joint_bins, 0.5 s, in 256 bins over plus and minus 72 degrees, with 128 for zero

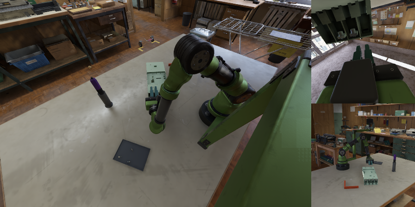R joints -55 49 9 118 -125 124 -54, 325 172 105, 77 -64 1, 64 77 0, 13. Camera 31 449 536, 41 -41 -81, -71 -71 0

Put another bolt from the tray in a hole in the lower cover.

128 122 131 128 131 125 123 36
